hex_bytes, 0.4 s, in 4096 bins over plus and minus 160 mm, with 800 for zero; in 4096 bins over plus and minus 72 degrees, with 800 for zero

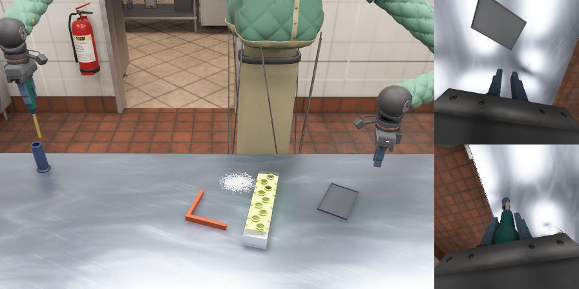R -605 578 1129, 2 100 -2, -2 -2 -100, 34. L 496 727 981, 0 100 -1, 27 1 96, 19. Base. Camera 877, 0 56 83, 100 0 0

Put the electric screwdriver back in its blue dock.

6C97A58DA8098097FFFFF800800800800800800D2C800800800
